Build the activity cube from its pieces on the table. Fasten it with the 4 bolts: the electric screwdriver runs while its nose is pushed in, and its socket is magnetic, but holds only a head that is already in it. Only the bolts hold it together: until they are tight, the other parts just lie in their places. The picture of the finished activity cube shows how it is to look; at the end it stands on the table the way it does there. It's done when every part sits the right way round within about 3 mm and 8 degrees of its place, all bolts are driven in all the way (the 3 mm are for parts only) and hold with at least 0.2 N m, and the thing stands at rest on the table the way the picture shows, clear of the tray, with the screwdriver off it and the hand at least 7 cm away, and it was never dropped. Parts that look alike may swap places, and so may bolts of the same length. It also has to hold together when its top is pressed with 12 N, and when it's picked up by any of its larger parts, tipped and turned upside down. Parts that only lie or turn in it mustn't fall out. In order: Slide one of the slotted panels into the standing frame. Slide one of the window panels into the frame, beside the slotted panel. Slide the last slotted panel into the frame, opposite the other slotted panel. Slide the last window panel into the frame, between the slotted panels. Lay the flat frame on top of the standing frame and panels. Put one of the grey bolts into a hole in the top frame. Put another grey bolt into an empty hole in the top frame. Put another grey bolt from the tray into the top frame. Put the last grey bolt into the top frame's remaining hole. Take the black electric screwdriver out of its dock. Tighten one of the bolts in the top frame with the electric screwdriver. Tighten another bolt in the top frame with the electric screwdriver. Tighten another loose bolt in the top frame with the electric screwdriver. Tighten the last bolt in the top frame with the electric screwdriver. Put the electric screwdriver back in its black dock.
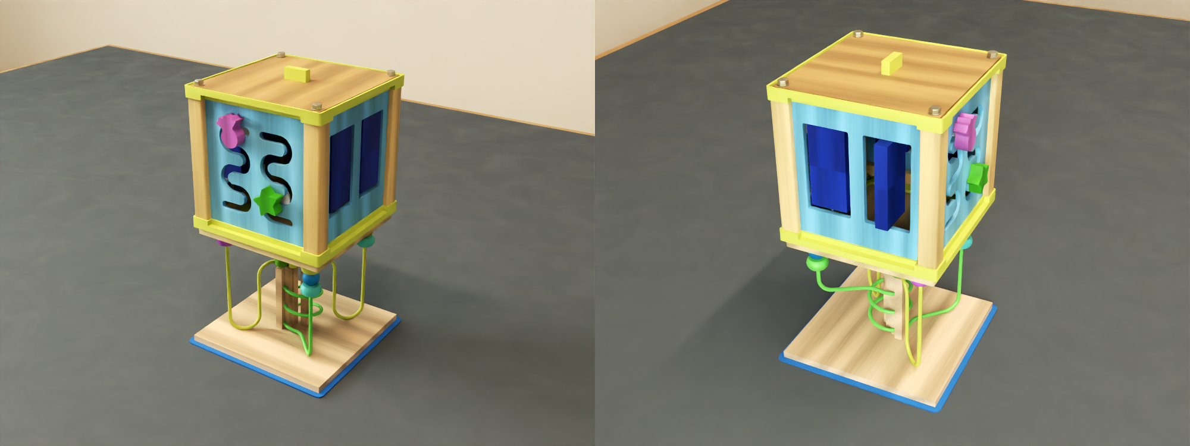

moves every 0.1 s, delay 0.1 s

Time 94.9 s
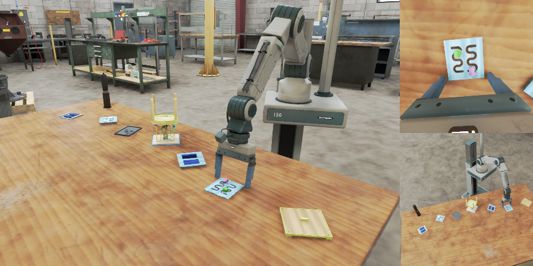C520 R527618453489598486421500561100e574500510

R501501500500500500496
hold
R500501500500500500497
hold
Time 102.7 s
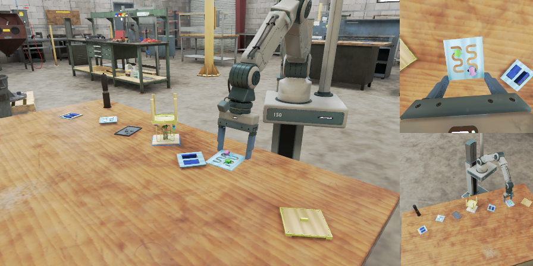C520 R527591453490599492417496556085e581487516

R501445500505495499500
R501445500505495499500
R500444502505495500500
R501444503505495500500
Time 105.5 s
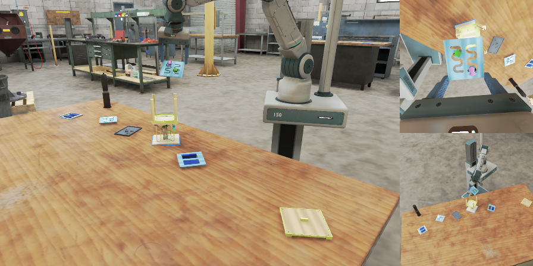C520 R474537552495594534400493505085e562469554

R476510542505495498500
R480518537505495497500
R485529529505495497500
R488538521505495498500
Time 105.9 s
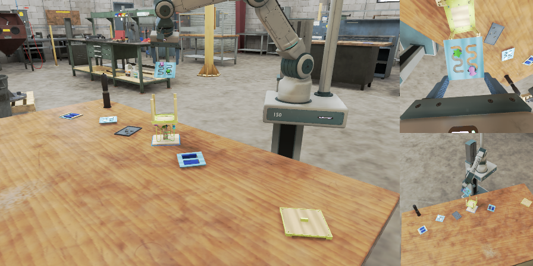C520 R464541569496591540400497497085e554474557

R494539512504496498500
R500535507503497499500
R501524503502498500500
R501515501
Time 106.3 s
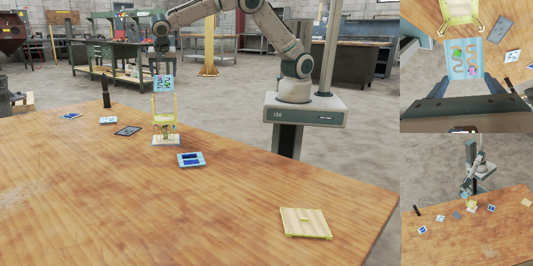C520 R461556575496589545400500491085e548479556

R500506500501499500500
hold
hold
hold
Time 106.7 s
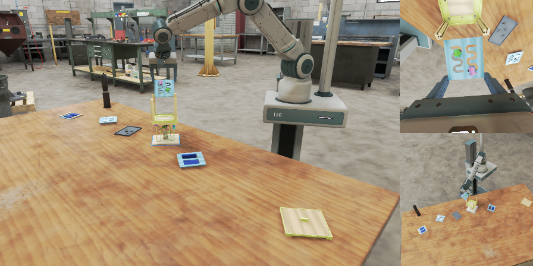C520 R462560575495588547401500490085e548480555

hold
hold
hold
R500500500
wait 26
R500499498498500499500
R500499496496500499500
R500497495491500499500
R501496494486500499500
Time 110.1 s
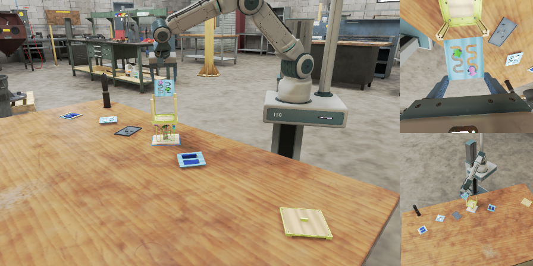C520 R461560575496590544401501490085e548480556

R501494494482500499500
R500494493480500498500
R500494493479500498500
R500494494479500498500
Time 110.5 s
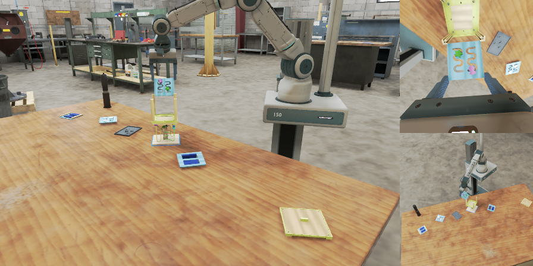C520 R462558572498598520401500490085e547476567

R500495494479500498500
R500495494479500498500
R501496493479500498500
R501496493479500498500
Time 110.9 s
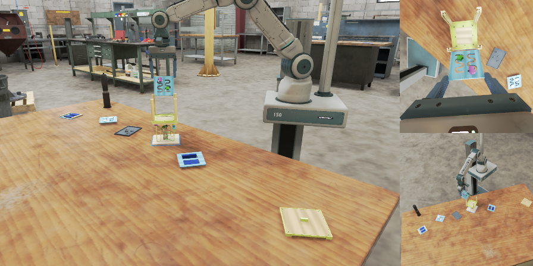C520 R462556570501600494401501489085e547475575

R501496493479500498500
R501496494479500498500
R501496495482500499500
R501495496485500499500
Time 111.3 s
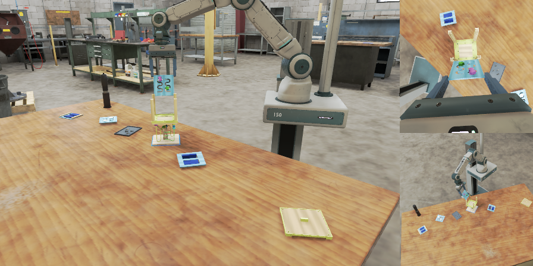C520 R462554567504594466401500489085e545476584

R501492498491500499500
R500490499496500499500
R500488496
R501488491
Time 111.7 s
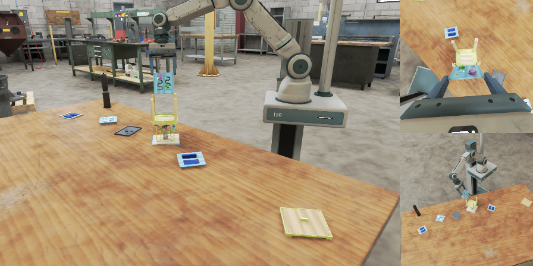C520 R462551566505588453401500489085e545476589

R503491480
R504495468
R505498460
R504500459
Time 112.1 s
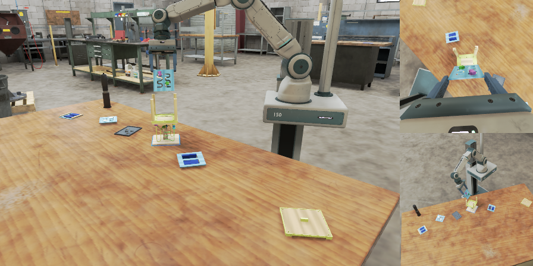C520 R463548559505588453401500490085e546475586

R503501464
R502501470
R501502482
R501503492
